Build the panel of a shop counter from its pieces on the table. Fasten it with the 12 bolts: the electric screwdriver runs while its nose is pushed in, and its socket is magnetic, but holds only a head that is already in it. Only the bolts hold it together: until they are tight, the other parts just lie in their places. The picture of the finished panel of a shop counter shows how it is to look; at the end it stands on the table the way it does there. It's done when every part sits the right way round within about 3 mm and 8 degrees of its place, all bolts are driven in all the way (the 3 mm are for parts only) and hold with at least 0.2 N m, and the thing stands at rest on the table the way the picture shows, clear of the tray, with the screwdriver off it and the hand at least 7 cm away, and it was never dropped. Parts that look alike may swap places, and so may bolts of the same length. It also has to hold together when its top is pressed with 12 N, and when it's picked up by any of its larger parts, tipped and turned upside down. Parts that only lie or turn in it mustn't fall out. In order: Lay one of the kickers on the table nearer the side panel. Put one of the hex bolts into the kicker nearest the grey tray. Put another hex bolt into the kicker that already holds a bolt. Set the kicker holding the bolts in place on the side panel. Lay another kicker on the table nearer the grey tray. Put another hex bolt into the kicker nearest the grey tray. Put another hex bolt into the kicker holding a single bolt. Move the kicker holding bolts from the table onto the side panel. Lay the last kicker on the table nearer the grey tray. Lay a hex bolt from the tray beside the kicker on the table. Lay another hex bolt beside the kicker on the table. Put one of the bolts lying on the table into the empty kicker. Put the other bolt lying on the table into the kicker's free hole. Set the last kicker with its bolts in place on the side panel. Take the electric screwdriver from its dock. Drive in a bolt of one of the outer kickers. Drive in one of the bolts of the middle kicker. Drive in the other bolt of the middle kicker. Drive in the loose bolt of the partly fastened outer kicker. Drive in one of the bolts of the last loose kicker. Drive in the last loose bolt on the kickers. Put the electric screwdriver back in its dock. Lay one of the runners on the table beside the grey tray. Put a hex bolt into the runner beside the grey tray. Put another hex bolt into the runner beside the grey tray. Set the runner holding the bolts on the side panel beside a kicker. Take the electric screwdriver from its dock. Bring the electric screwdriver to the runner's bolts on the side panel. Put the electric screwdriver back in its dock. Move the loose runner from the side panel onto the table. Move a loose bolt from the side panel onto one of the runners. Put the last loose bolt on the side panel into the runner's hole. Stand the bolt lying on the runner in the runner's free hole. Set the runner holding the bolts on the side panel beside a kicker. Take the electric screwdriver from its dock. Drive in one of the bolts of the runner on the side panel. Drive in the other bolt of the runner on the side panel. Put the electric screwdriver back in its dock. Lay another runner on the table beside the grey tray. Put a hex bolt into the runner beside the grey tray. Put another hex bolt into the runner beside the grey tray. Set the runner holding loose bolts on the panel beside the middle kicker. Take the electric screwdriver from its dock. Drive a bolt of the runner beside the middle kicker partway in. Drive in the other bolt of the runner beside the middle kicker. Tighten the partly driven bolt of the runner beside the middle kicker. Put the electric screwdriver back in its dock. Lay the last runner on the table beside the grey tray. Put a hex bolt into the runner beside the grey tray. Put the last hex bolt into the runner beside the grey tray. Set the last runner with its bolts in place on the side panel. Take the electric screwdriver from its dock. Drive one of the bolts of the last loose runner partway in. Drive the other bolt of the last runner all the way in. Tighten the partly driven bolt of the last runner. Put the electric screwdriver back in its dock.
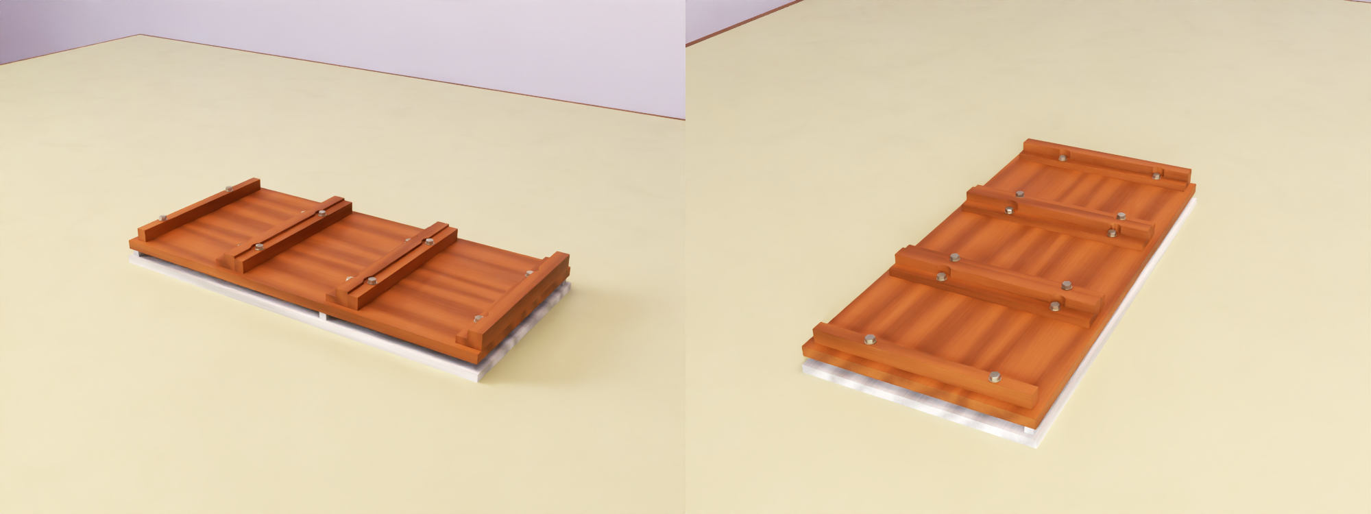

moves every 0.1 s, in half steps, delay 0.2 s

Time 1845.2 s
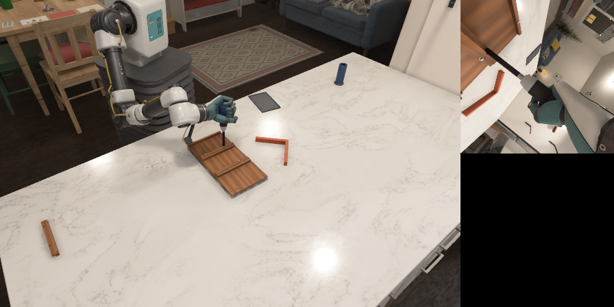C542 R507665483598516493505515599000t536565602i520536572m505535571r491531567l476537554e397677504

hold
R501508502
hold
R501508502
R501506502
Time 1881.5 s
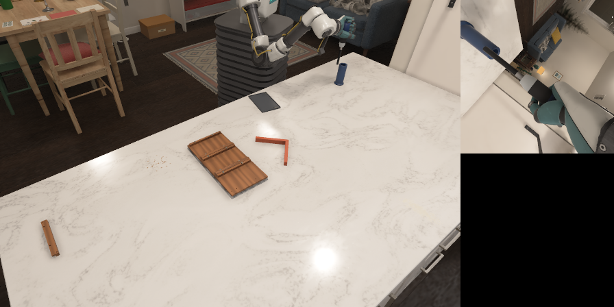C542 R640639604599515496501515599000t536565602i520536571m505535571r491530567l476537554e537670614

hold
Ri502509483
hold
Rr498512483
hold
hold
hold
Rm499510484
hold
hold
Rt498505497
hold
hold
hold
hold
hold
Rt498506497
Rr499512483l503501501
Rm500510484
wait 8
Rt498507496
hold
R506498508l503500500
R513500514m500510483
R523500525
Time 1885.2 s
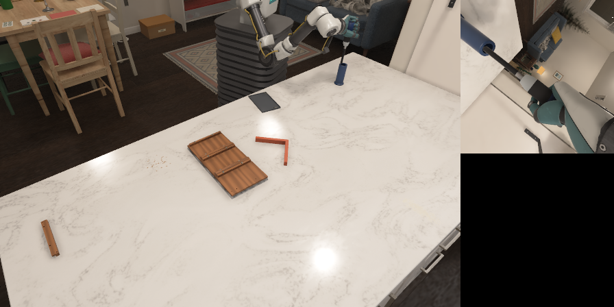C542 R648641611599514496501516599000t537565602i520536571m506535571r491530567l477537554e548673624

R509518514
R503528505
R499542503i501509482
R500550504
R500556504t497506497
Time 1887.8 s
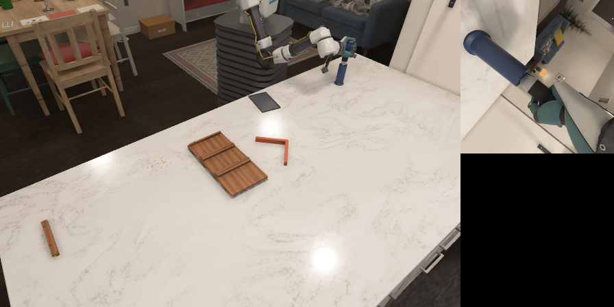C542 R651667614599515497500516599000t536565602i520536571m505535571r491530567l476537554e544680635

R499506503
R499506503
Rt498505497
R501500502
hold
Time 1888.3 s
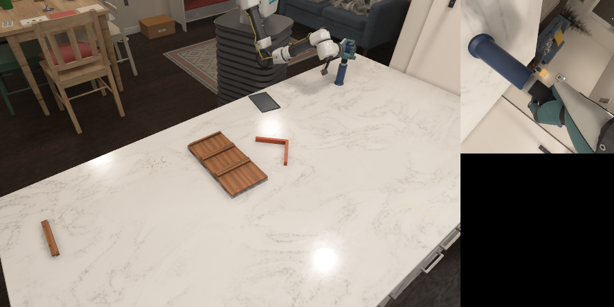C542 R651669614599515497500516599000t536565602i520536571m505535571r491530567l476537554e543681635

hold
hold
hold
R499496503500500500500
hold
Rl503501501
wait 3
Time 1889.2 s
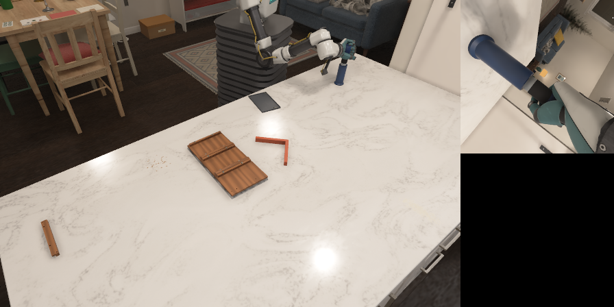C542 R651669614599515497500515599000t536565602i520536571m505535571r491530567l476537554e543681635

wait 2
Ri501509483
Rt498500500i501505493m500505493r499507493l501500500
Rt499493507i500500507m500502500r499506494
Rt495474520i501508534m500507520r499502505l502496506
Rt488449523i502537552m499534546r498519539l501498529
R503498501499500498500t482438513i503562544m499556548r497548553l498524550
Rt487457504i501560517m499561530r497570542l493562543
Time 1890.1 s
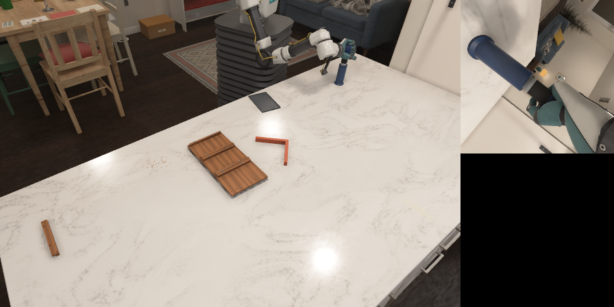C542 R650669614599516497501515599000t535548616i520537594m506538584r490531573l477534559e543681635

Rt490472497i499533500m500534508r499551515l495568517
Rm500517500l498540497
Rt496492498i499505499m500508500r500512498l501515494
Rl500506497
Ri500503499
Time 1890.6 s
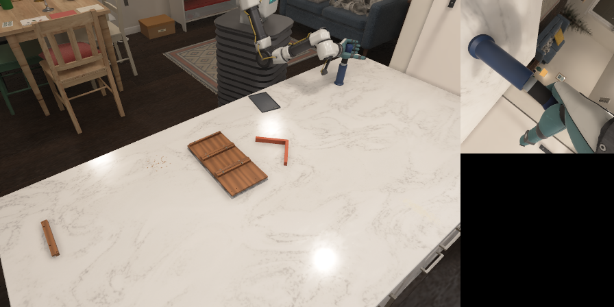C542 R651669614599515497501515599096t516489624i521603625m504603625r488600623l473599605e543681635

Rr500502499
hold
hold
hold
hold
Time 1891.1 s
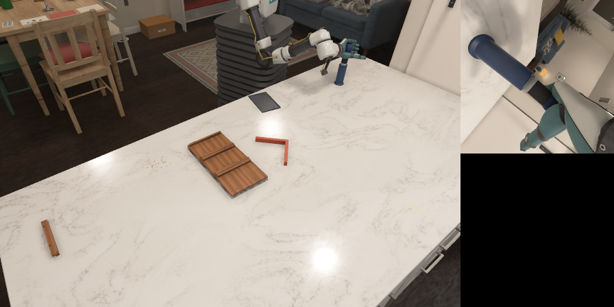C542 R651669614599515497501515599096t515488623i521606624m504606626r487607621l472605602e543681635

R496496502
R488494503
R473492504
R456488505
R436486505
R421488506
R416490508
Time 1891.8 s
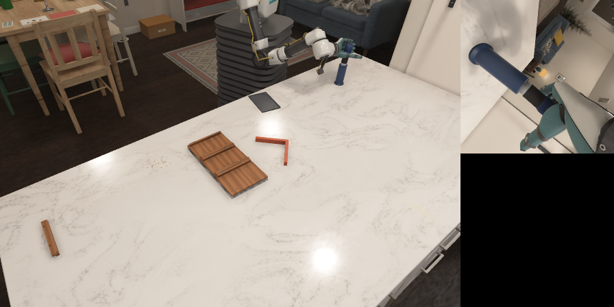C542 R643668614599515497501515599096t515488623i521606624m504606626r487607621l472605602e535682633

R425488510
R443486511
R461486507
R478490504
R490494502
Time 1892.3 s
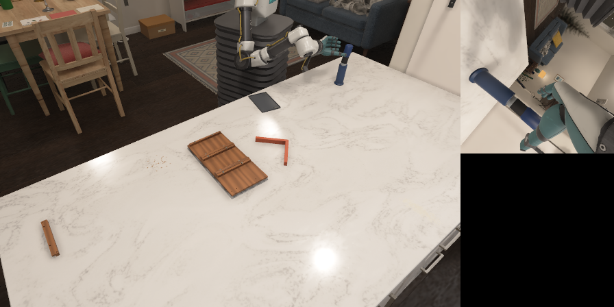C542 R626665616599515497501515599096t515488623i521606624m504606626r487607621l472605602e513681625

hold
hold
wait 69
Ri498500500m500487500r500493501l500499501
Ri496500500m500459489r500464498l502483506
Ri495500500m501443465r501442477l506451501
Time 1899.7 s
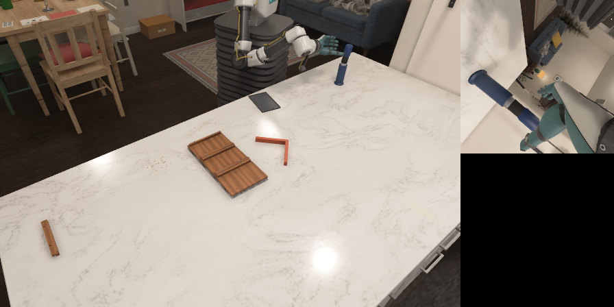C542 R625665616599515497501515599096t515488623i521606624m504605626r487607621l472605602e511680624

Rm502457455r502445452l507438474
Ri498500500m502480465r503471450l504456453
Rl502485459
Rm500498493l500501480
Rm500499495r500501497l501500496
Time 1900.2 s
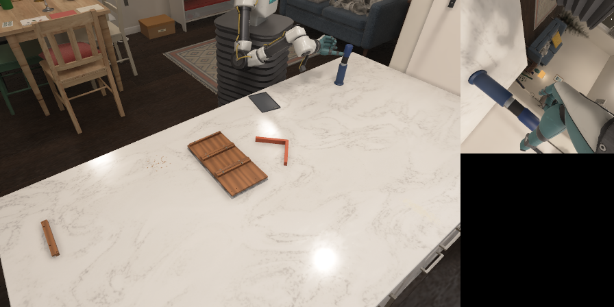C542 R625665616599515497501515599072t515488623i516605624m506545580r490540573l478538572e511680624

Rm500500497r500500498l501500498
Rl501500498
Rl500500498
Rl500500499
hold
hold
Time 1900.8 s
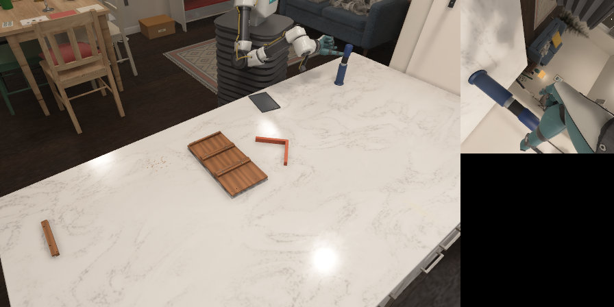C542 R625665616599515497501515599072t515488623i515606624m506544574r490540566l479539560e511680624

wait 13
R499498503499500503500t500512502i500494502
R493500499500502504500t500516501i499489502
R484500494504504509500t500514498i500489501
R472506487507506515500t500510493i500489497
R463510477510510522500t500506493i500490492
R458514467513514527500t500503495
R460514461516516530500t500502498i500498499
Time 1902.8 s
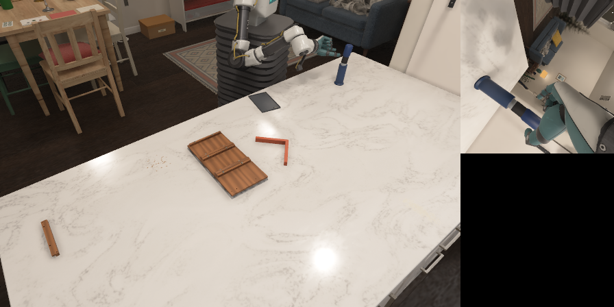C542 R620667612597525494504512599043t515508619i515587622m506544574r490540566l479539560e505677619

R464518455517518532500t500506498i500496501m500500498r500500499l500500499
R468520451517520532500t498500498i500499497m500500499r500500501l500501500
R473520446516520530500t499499499m500500501r500500501
R475518446518520529500t500497499i500502497m500500501
R475518446518522529500t501499500
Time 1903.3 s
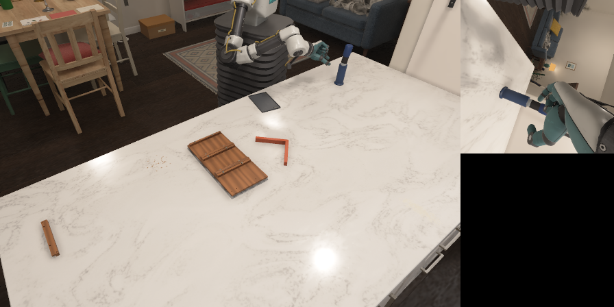C542 R610674599583553484519499598038t514510616i515583616m506544574r490540566l478540560e496667610

R474516444518522529500l500499500
R474514444515522528500
R475514441517522527500
R476514443517524527500
R477512442517524527500l501500500
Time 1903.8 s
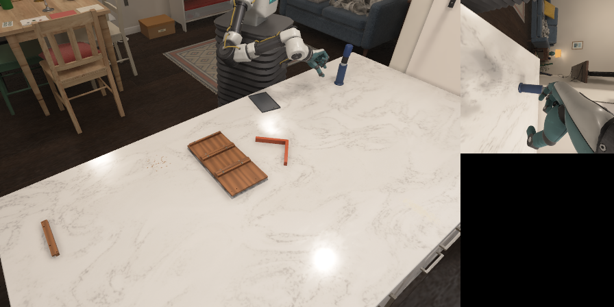C542 R603680584564574480538491592039t515509615i515584616m506544574r490540566l478539560e496661604

R474512444517524527500
R472514445517524527500
R469516444517526527500
R473518442517526527500
R472518440517526527500
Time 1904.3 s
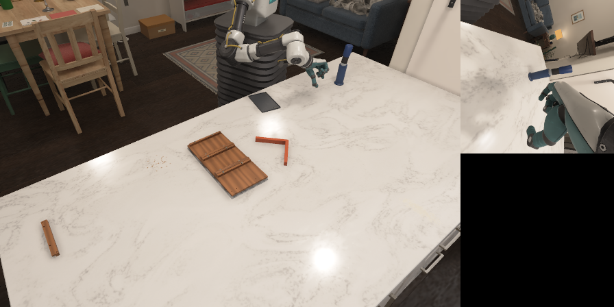C542 R596684570544588481557489582039t515510616i515584616m506544574r490540567l479539560e500659601

R474518439516524526500
R472516440516526526500
R474516444518526525500
R471516443516528526500
R470518445515526524500
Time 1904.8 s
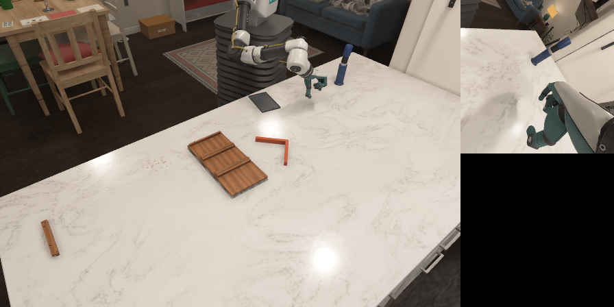C542 R588690555520597489575492565039t515510616i515584616m506544574r490540567l479539560e509658598

R471516452513524523500
R473512462511522519500
R481506474509516514500
R489504485506510508500
hold
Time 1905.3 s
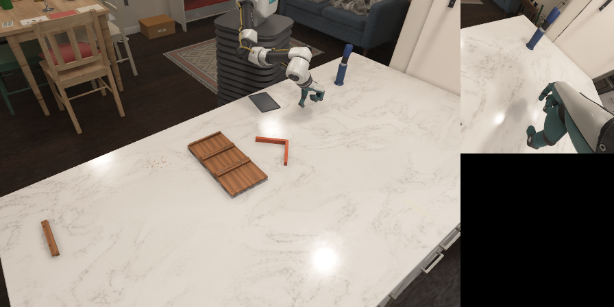C542 R581695544501600500587499548039t515510616i515584616m506544574r490540567l479539560e519655596

hold
hold
hold
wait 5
B494497500
B485493500
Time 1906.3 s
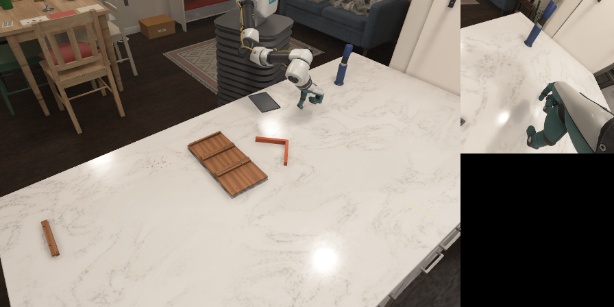C542 R581695543500600500588500548039t515510616i515584616m506544574r490540567l479539560e520654595

R493494503 B474488501
B466484501
B459481501
B454479501
B453478501
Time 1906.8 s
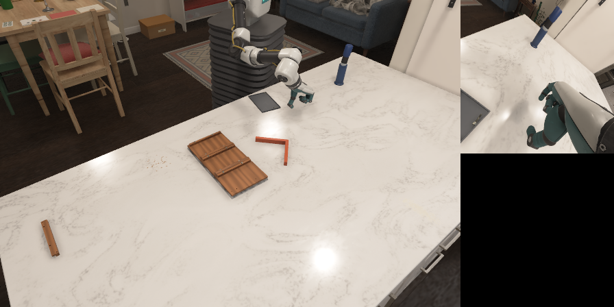C542 R566695545500600500588500548039t515510616i515584616m506544574r490540567l479539560e504654597

B453478501
B456480501
B461482501
B470486500
B478490500
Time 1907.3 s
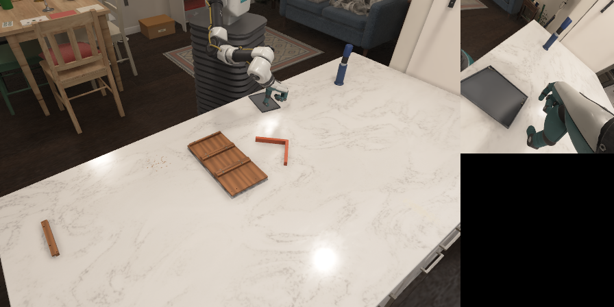C542 R539695550500600500588500548039t515510616i515584616m506544574r490540567l479539560e480654601

B489495500
hold
hold
hold
hold
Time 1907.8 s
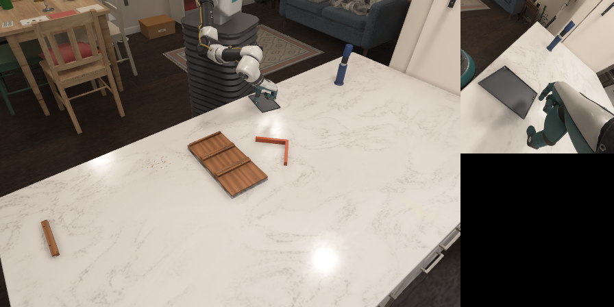C542 R535695550500600500588500548039t515510616i515584616m506544574r490540567l479539560e474655602

hold
hold
hold
hold
hold
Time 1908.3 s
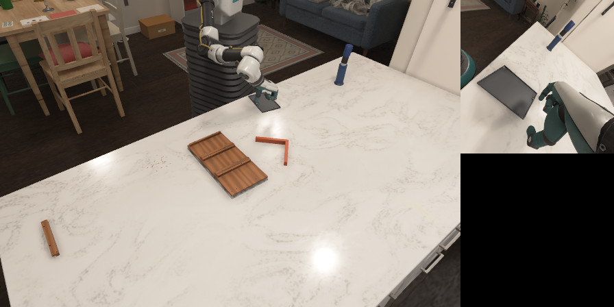C542 R535695550500600500588500548039t515510616i515584616m506544574r490540567l479539560e473654602

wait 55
R500496504
R500494513499500503500
R499492527497500504500
R499494549495500509500
R496496572494500511500
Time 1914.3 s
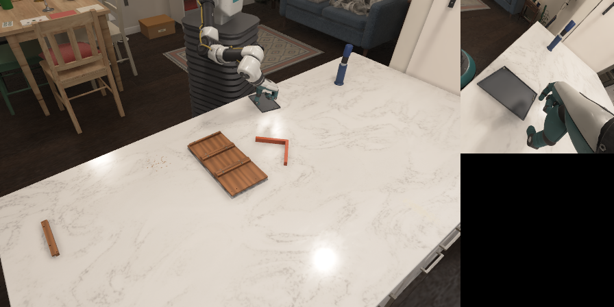C542 R535694552498600499588502548039t515510616i515584616m506544574r490540567l479539560e472656603

R497500594493500514500
R497504603492500515500
R497510607491500513500
R496514601492500512500
R495518584496502511500
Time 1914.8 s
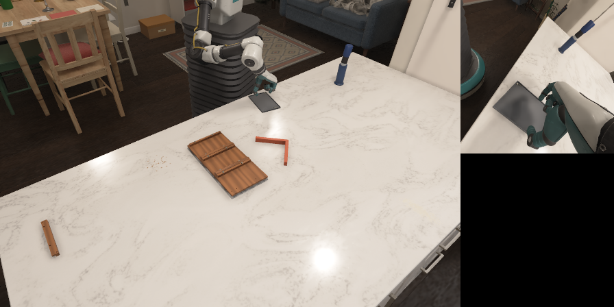C542 R534696573487599492587515547039t515510616i515584616m506544574r490540567l479539560e461664610

R498522563497502508500
R499520536
R499518518499500503500
R498514505
R496514502
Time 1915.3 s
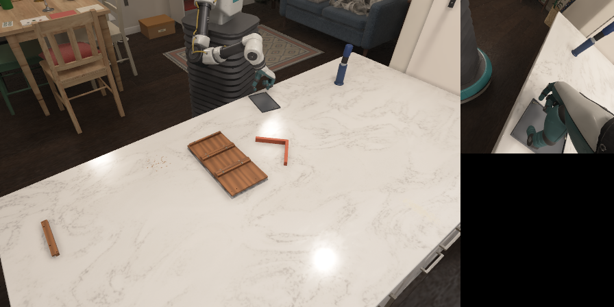C542 R533701586482598489586521546039t515510616i515584616m506544574r490540567l479539560e459671618

R496508500
R493504499
R490502498
R487502495
R488500492
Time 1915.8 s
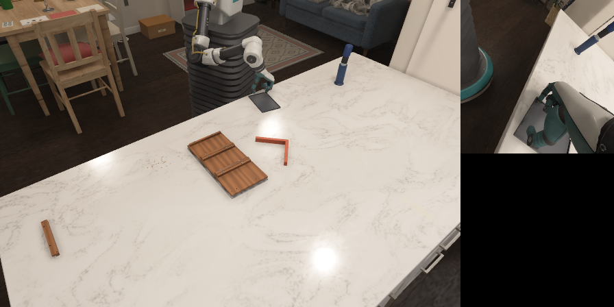C542 R531704586481598489586522546039t515510616i515584616m506544574r490540567l479539560e458672619

R488500492
R489498492
R492498493
R496498495
R497498499
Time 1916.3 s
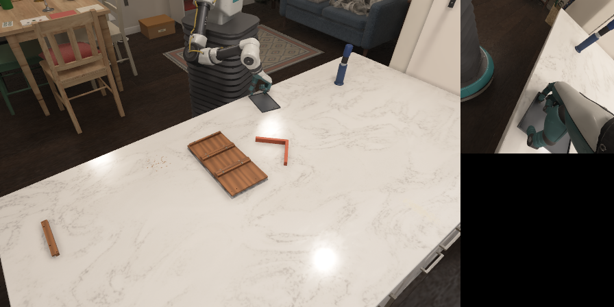C542 R529704584481598489586521546039t515510616i515584616m506544574r490540567l479539560e454669617

hold
hold
hold
hold
hold
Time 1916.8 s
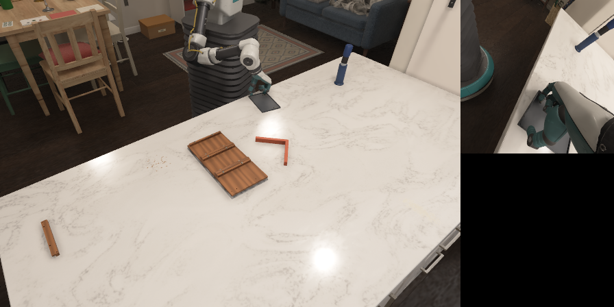C542 R528705583481598489586521546039t515510616i515584616m506544574r490540567l479539560e454669617

hold
hold
hold
hold
hold
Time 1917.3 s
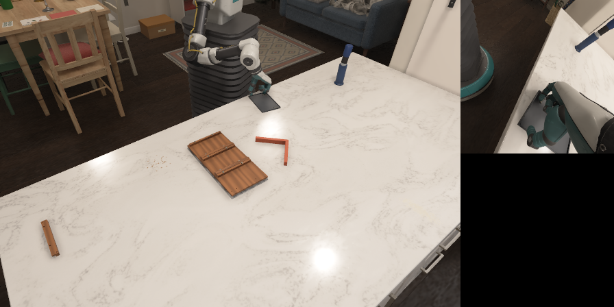C542 R528705583481598489586521546039t515510616i515584616m506544574r490540567l479539560e454669617

hold
hold
hold
Ri500500501
R499496503
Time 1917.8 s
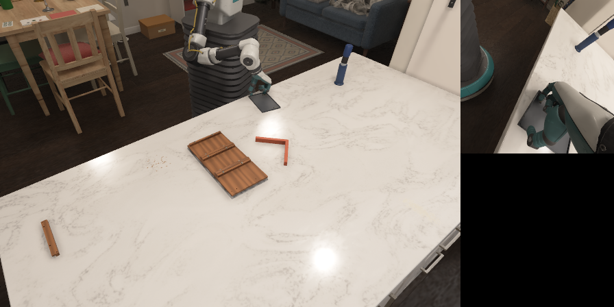C542 R528705583481598489586521546039t515510616i515584616m506544574r490540567l479539560e454669617

R499490503
R498484501
R501474497500502500500
R505468496500506500500i500500499
R507466492497514499500
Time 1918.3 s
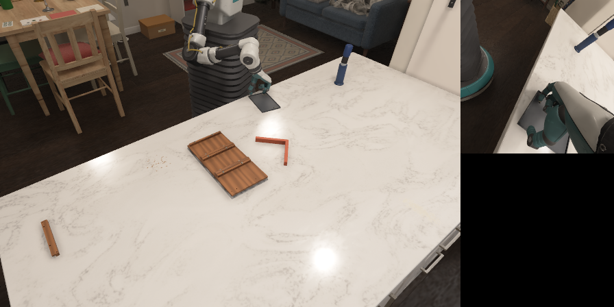C542 R528701583481598490587521545039t515510616i515584617m506544574r490540567l479539560e453668615

R508466485497522499500
R511472477497530499500
R515478471499536498500
R519484469499538498500
R519488469497538499500
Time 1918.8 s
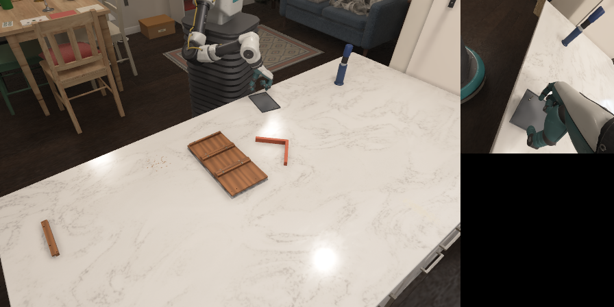C542 R531695577480598493595521524039t515510616i515584616m506544574r490540567l479539560e454665613

R520494471497540499500
R517496470497540499500
R517494470499538498500
R515496471499538498500
R516500473500538500500
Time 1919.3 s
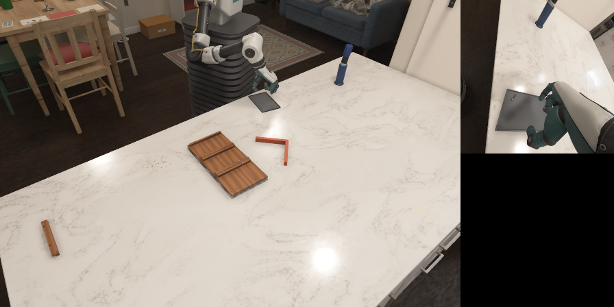C542 R535695570479598498598520495039t515510616i515584616m506544574r490540567l479539560e461668614

R515506475500540500500
R515508475500540500500
R512512479500538500500
R511514482501534502500
R510516484501528502500
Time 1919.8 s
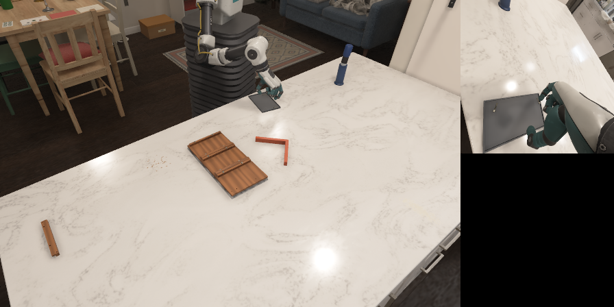C542 R539697564481598506591520463039t515510616i515584616m506544574r490540567l479539560e469671616

R508518489500522500500
R504516494500514500500
R500516500
R498512501
R497510504
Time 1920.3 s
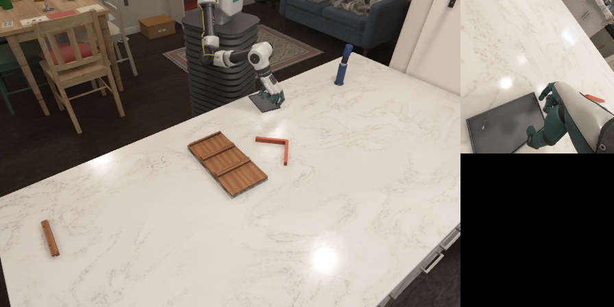C542 R541702561481598511583521449039t515510616i515584616m506544574r490540567l479539560e473673619

R495506504
R492502506
R489498510
R490500511
R492500515
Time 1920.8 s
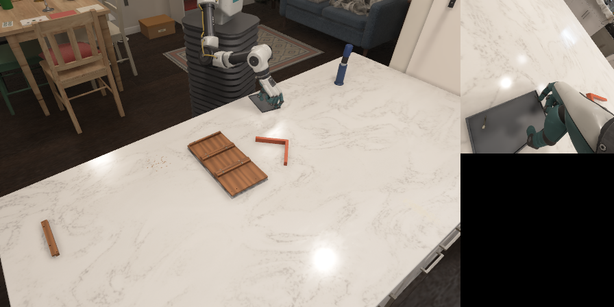C542 R539704562481598510583521449039t515510616i515584616m506544574r490540567l479539560e471673620

R493500514
R495498513
R498496510
R499496507
hold
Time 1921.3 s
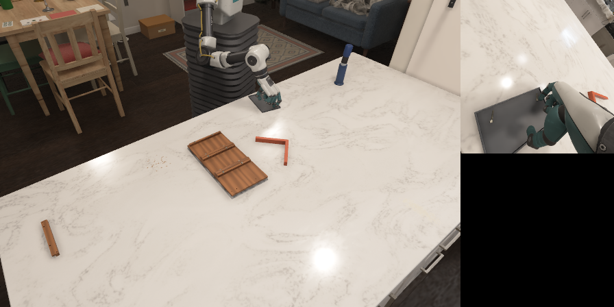C542 R538704564481598510583521449039t515510616i515584616m506544574r490540567l479539560e469674621

hold
hold
hold
hold
hold
hold
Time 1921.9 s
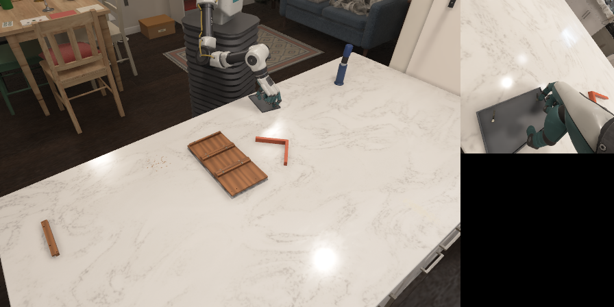C542 R538704564481598510583521449039t515510616i515584616m506544574r490540567l479539560e468674621

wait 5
R499494503
R499492503
R498484501
R498476501t500500499i500499499
R500468500t502511491i502488491
R500462500t502512491
R500462500t501510493i501490494
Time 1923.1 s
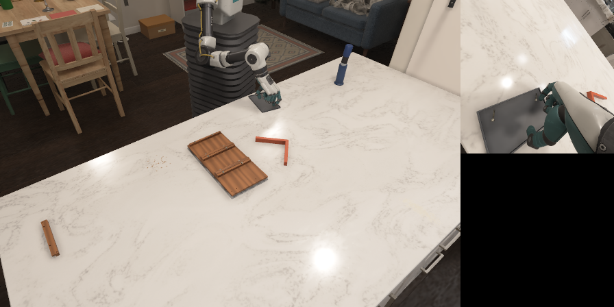C542 R538702564481598510583521449038t515510615i515583615m506544574r490540567l479539560e468673619

R498464501t500506498i500494499
R499472503t500502499i500495500
R499478503
R500486504t501503500i500498500
hold
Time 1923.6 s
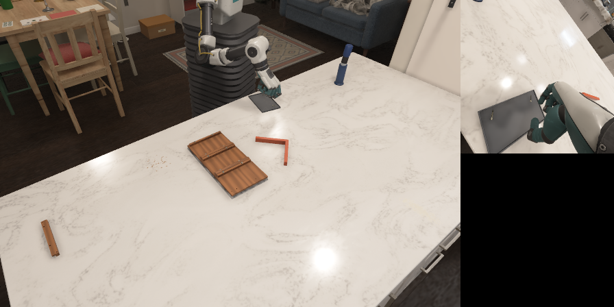C542 R538694564481598510583521449017t516523606i517568608m506544574r490540567l479539560e468671617

Rt500503500
Rt500500499i501497499r500500499
Rt500503498i501494498m500500497r500500497l500500498
Rt500507498i501492497l501500497
Rt500501501i499502501m500500501r500500501l500501500
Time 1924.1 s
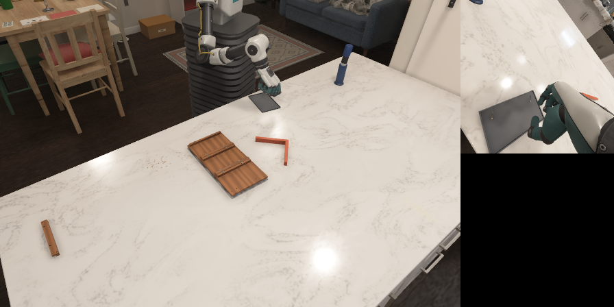C542 R538693564481598510583521449013t517526606i518565607m506544574r490540566l479539560e468671616

Rm500500502r500500502l500500502
Rm500500502l500500502
hold
hold
hold
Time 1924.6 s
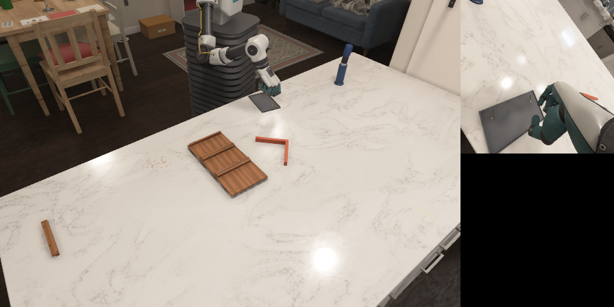C542 R538694564481598510583521449012t517528606i517566608m506543574r490540566l479539560e468671616

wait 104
R498496501500502500500
R496496500500506500500
R489496496497512499500
R481496493497520499500
R475498489496528500500
R472496487495534498500
R471496485493538499500
